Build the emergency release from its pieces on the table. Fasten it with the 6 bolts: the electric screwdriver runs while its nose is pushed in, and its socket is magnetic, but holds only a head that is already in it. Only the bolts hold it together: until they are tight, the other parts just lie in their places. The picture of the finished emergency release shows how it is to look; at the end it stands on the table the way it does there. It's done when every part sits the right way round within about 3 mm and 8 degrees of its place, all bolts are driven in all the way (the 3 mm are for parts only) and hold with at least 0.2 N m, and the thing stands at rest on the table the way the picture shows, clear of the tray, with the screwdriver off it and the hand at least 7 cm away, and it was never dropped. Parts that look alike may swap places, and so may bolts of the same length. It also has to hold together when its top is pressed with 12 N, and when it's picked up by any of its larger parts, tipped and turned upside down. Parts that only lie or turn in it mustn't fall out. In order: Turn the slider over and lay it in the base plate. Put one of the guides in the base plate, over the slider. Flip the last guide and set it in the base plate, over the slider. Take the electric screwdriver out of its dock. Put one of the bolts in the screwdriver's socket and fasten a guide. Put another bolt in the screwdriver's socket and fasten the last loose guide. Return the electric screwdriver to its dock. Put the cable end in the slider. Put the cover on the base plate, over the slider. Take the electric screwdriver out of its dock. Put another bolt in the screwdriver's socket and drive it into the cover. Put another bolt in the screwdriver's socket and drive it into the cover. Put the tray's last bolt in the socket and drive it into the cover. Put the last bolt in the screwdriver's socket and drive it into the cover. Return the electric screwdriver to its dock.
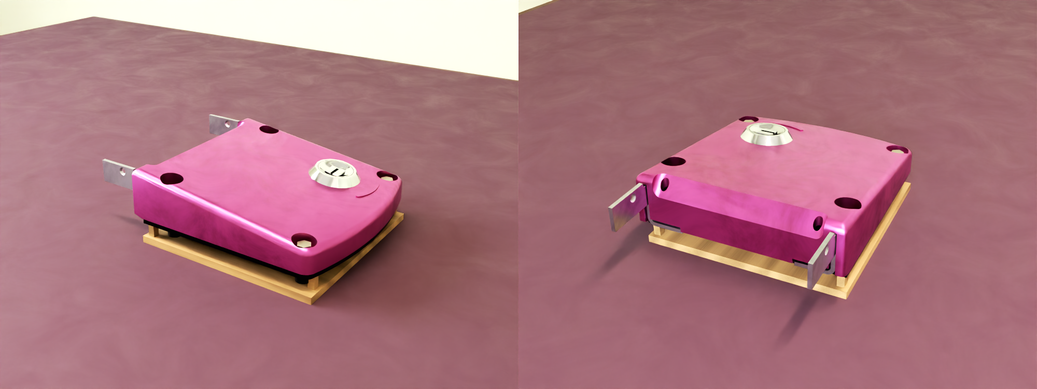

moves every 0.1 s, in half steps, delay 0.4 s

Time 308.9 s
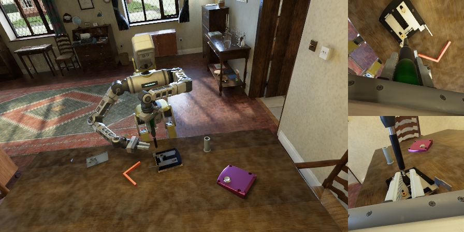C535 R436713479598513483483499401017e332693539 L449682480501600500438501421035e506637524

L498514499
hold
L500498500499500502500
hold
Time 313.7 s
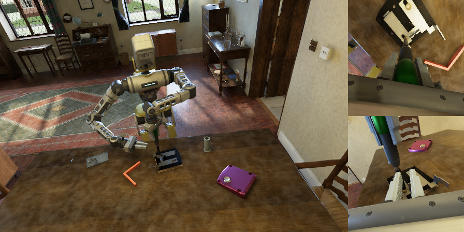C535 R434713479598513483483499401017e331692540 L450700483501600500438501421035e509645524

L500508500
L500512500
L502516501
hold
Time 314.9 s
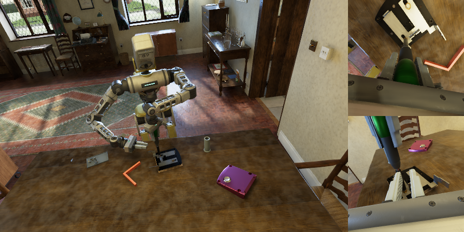C535 R434713479598513483483499401017e331692540 L450702483500600500438500421035e509646524

L503512499
hold
L502512501
L500512500
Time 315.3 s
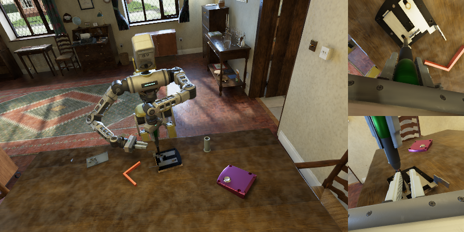C535 R434713479598513483483499401017e331693540 L450702483500600500438500421035e509646524

L500512500
hold
L502514501
hold
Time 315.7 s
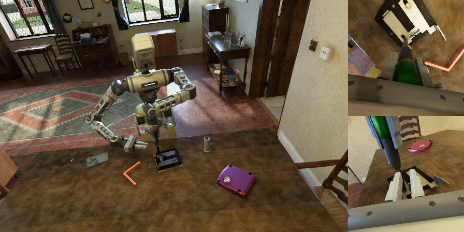C535 R434713479598513483483499401017e331692540 L450702483500600500438500421035e509646524

hold
hold
L501512498
hold
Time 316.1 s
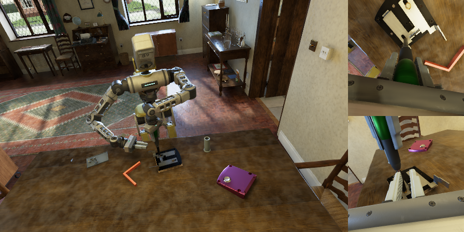C535 R434713479598513483483499401017e331692540 L450703483500600500438500421035e510646524

L500512500
L502514501
hold
hold
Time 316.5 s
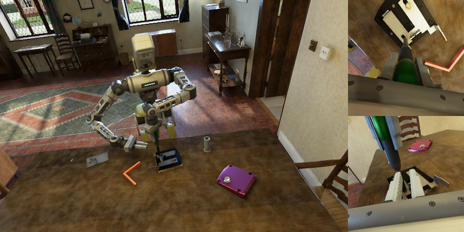C535 R434713479598513483483499401017e331692540 L450703483500600500438500421035e509646524

hold
hold
hold
hold
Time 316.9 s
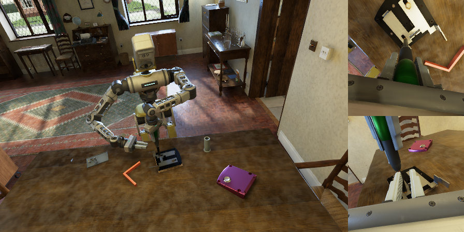C535 R434713479598513483483499401017e331692540 L450703483500600500438500421035e509646524

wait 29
L501512498
L503500499
L503484499
L508460500
L516436503
L540434506501494498500
L565450507500488500500
L584466511500486500500
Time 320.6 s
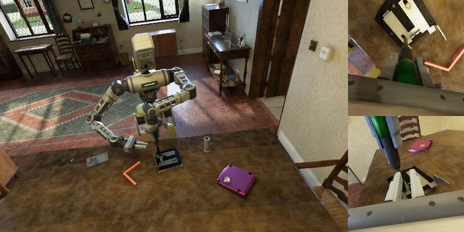C535 R434713479598513483483499401017e331693540 L450702483500600500438500421035e510646524

L594474514500486500500
L596478513500486500500
L598478509501486498500
L597478511503484499500
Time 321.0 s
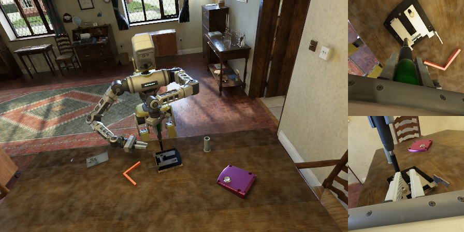C535 R434713479598513483483499401017e331692540 L461689484501600500443500418035e520639528

L598476516502484501500
L600474516500486500500
L598470514501486498500
L596474513501486498500e542486548
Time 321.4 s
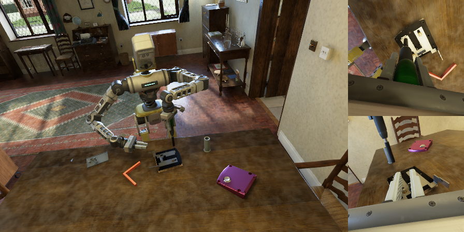C535 R434713479598513483483499401017e331692540 L479685486501600500451500413035e532638535

L594480514500484500500
L595480517500484500500
L595476517500486500500
L588476513501486498500
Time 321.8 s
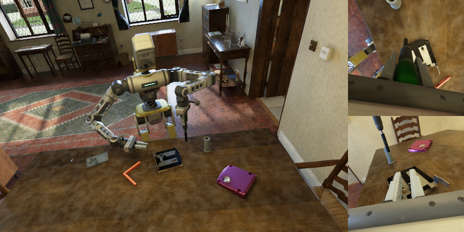C535 R434713479598513483483499401017e331692540 L501680489501600500461501408035e544636545

L579482510501488498500
L553498504500492500500
L523518501500496500500
L503518499
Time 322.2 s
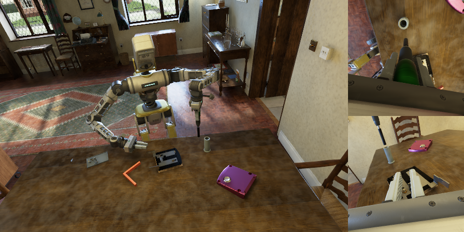C535 R434713479598513483483499401017e331693539 L524675493501600500473501404035e553635558

L498506499
hold
hold
L500500500
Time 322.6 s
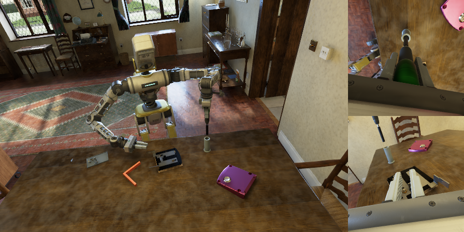C535 R434713479598513483483499401017e331693539 L533676494501600501478501403035e555636560

hold
L500498500
hold
hold
L498506499
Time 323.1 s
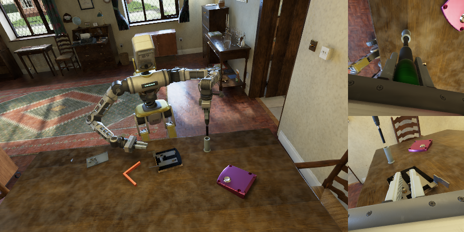C535 R434713479598513483483499401017e331693539 L533676494501600501478501403035e555636560

L497522501
L499542502
L503556499
L503566499
L498570499e503520503
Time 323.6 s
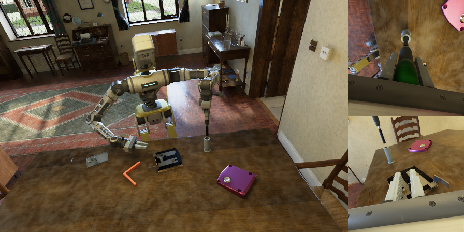C535 R434713479598513483483499401017e331693539 L533677494501600501477501403035e555637560

L498570499
L500568500
L503560499
L500542500
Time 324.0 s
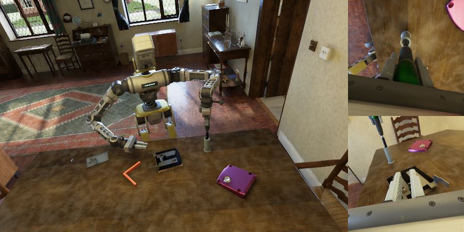C535 R434713479598513483483499401017e331693539 L533690494501600501478501403035e556641561

L498528499
L498520499
L501512498
hold
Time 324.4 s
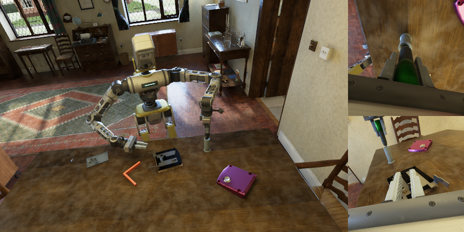C535 R434713479598513483483499401017e331693540 L533705494501600501478501403035e556646561

L503502497
hold
hold
L503502497499500497517
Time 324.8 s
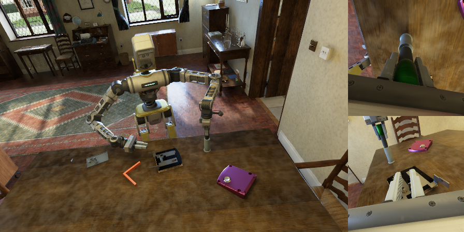C535 R434713479598513483483499401017e331693540 L532708494501600502477502403035e556648561

hold
hold
hold
hold
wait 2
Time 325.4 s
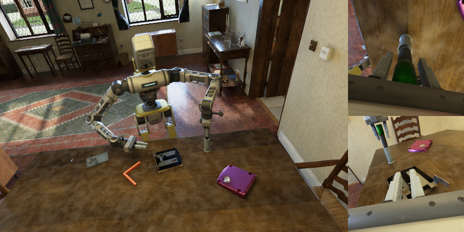C535 R434713479598513483483499401017e331693540 L533708493501600502477502403052e556648561

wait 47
L500498500
R494496500496498505500 L500486500
R485490500495496511500 L501468498
R477482499490492518500 L503444499
R472478502489490524500 L500426500
R466470500485488527500 L499414502
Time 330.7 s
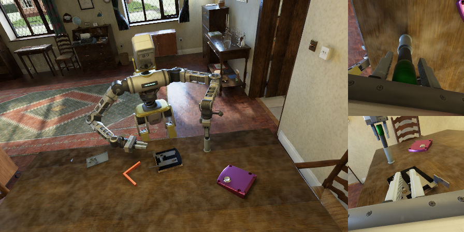C535 R434713479598513483483498401017e331692539 L533708493502600501477502403052e556648561

R463468497485488529500 L498412506
R462468495484488531500 L500426515496498505500
R462468495486488531500 L497448529490494512500
R463468497486486531500 L498474546483490516500
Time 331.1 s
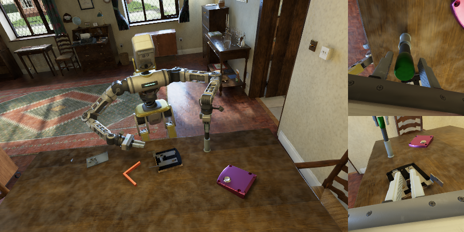C535 R430709479596524487489490401017e326684536 L533697493502600501477501403052e556644561

R463468497484486531500 L497492556478488518500
R463468497484486531500 L498500562476488522500
R461468496484488531500 L500498561476488524500
R458468495484488531500 L502496555476488522500
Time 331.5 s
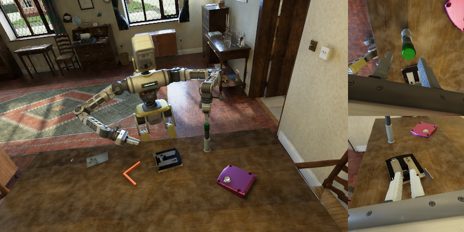C535 R422703478589544492502478402017e320669532 L533682497498600497479497402052e558640565

R458466495484488531500 L500498548480490517500
R458466493484488531500 L499498537486494512500
R458468493484488531500 L499496525491496510500
R458468495484486531500
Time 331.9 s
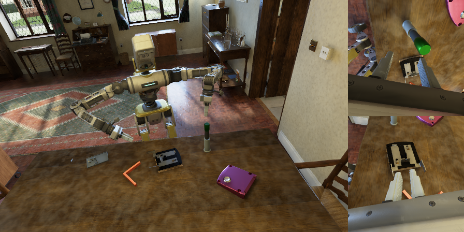C535 R412695478576565494519468407017e318658531 L532680511482596477492475404052e565644593

R458468495486486531500
R464468495487488529500 L500500500
R468472494488490526500 L500500500
R476478497490492520500
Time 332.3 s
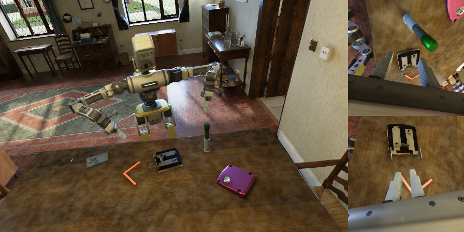C535 R404688477562578492533464413017e318655530 L532679517476591466499465406052e564644604

R482486499494496513500
R492494500
R498498499499498502500
hold
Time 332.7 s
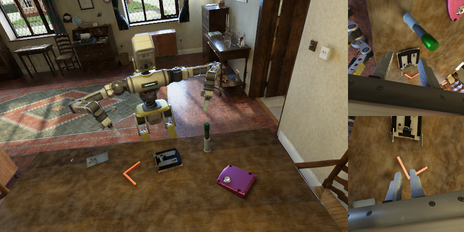C535 R395681476544589487550464421017e319655527 L532679518475591466499465406052e564644604

hold
hold
R495500503500502500500 L497500497 B500500492
R481500507500506500500 L488500484500504500500 B500500475
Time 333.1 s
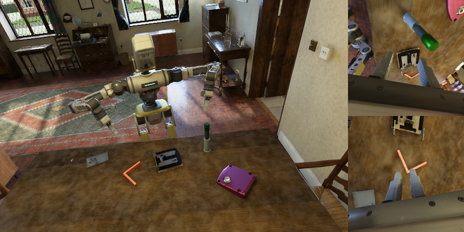C535 R394680475540591486553465423017e320655527 L532679518475591466499465406052e564644604

R461500513500510500500 L474500467500510500500 B500500458
R451500520500512500500 L463500461500512500500e500492448 B500500449
R462500520500510500500 L470500470500510500500 B500500452
R488500508 L490498490 B500500464
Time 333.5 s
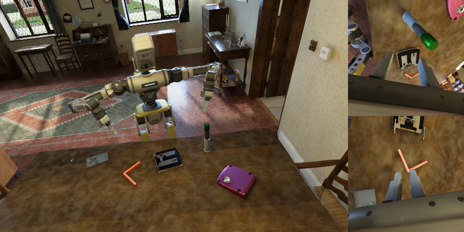C535 R391680476540591485551465421017e319654528 L531679515475591467497465406052e564644603

R518500491500496500500 L516500513500496500500 B500500483
R538500475500488500500 L535500529500488500500
R544500473500488500500e519564432 L538500533500488500500
R533500482500492500500 L527500524500492500500
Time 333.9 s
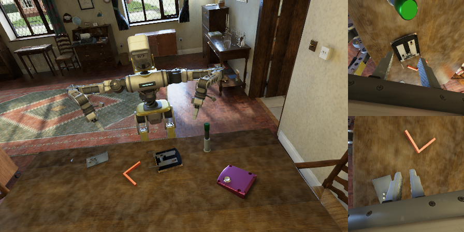C535 R367680489535591477532465412017e306641560 L511679496468591474476465409052e563643572

L513500512500496500500
R502500498 L503500504
hold
R502500498
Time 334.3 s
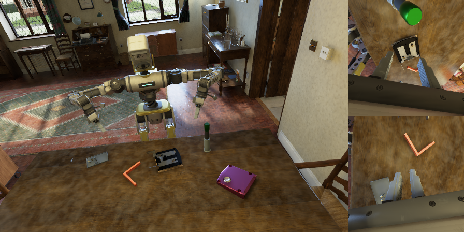C535 R374680484537591479538465414017e310653548 L517679501470591471482465408052e564644581

L502502500
hold
L500500500
hold
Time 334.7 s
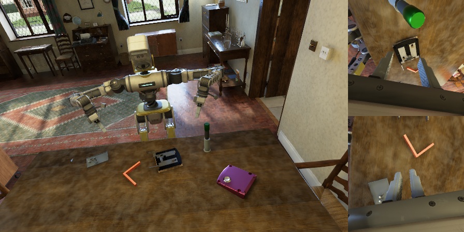C535 R374680484537591479538465415017e310653548 L518679502470591471483465408052e564644582

R498502500500502500504
R492506503504506501500
R481512506506510501500
R467518504510518501497
R457524505514526500500
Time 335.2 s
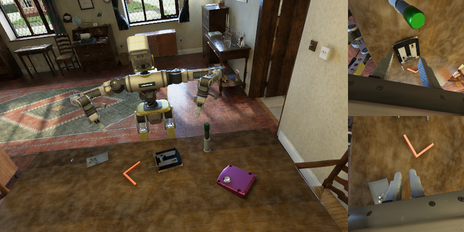C535 R374680484537591479538465414018e310653548 L518679502470591471483465408052e565644582

R451530506516530500500
R449532508518532500500
R451530508518532500500
R451530508518532502500
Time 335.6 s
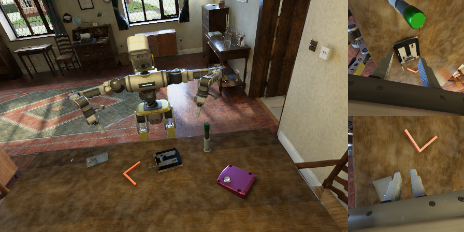C535 R369683485534592481529470409018e309651550 L518679502470591471483465408052e565644582

R451532508518534502500
R448534510518534502500
R451532506518532502500
R451530504516532502500
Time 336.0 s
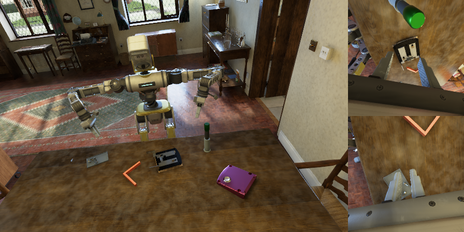C535 R358689486530594485506483402018e307646556 L518679502470591471483465408052e565644582

R451530504516534504500
R449528508515534506500
R448528510513534506500
R448530512513534506500
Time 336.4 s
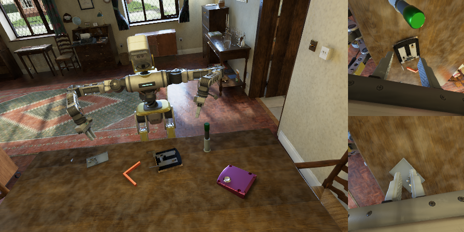C535 R348696488526596491482496402018e306643559 L518679502470591471483465408052e565644582

R448532510513532506500
R449530508513532506500
R449530506513534506500
R449532506513534508500
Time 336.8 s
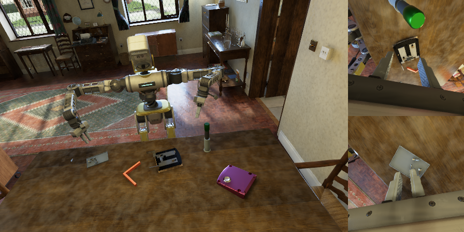C535 R337703489521598496457505410018e306642561 L518679502470591471483465408052e565644582

R451534508513534508500
R451532508513534508500
R451530508511534507500
R451530506511534509500
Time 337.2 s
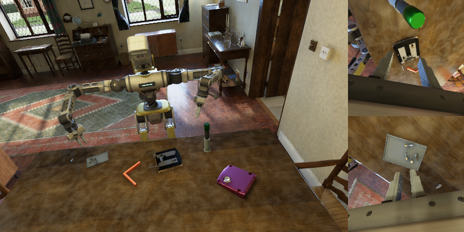C535 R325709491517599501436512424018e306642561 L518679502470591471483465408052e565644582

R451532506511534509500
R449532508511534511500
R447532507511534511500
R445530507509534511500
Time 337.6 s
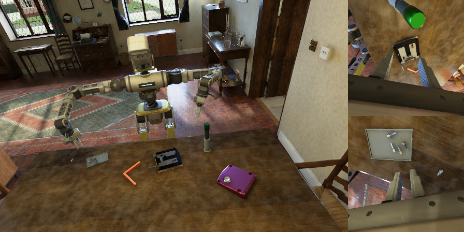C535 R313717493512599508416514447018e307645559 L518679502470591471483465408052e565644582

R445530505509532511500
R445530507509532511500
R447532507509534511500
R451534506508532513500
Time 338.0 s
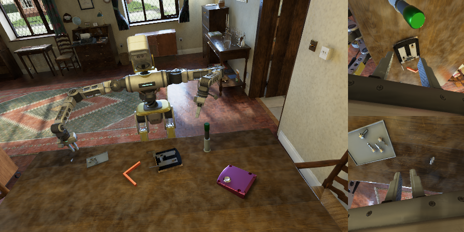C535 R303723494507599513406511468018e307649557 L518679502470591471483465408052e565644582

R463540503507526511500
R475544503505518507500
R488542502
R496532501500502502500
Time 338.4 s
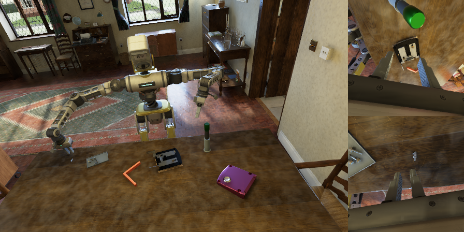C535 R290731496503598519400503496018e309657552 L518679502470591471483465408052e565644582

R498518502
hold
R500500500
hold
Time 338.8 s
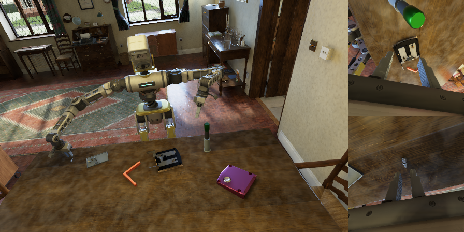C535 R287739496502598521400501504018e311662549 L518679502470591471483465408052e565644582

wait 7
R500506502
R501518504
R503524506
R501522506
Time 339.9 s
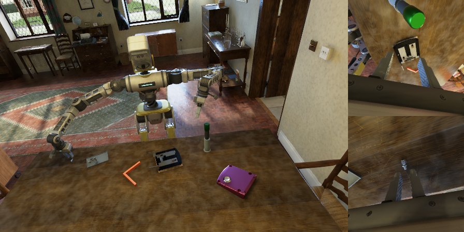C535 R287740496501598521400500504018e311663549 L518679502470591471483465408052e565644582

R499516504
R500514502
hold
R500504500
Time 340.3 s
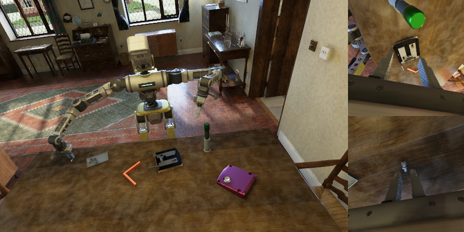C535 R287744497501598521400500504018e312664549 L518679502470591471483465408052e564644582

hold
hold
hold
R500500500500500500482
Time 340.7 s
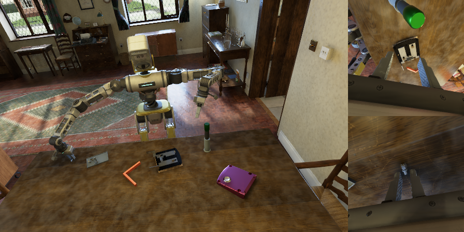C535 R287746498501598521400500504018e312665548 L518679502470591471483465408052e565644582

hold
hold
hold
hold
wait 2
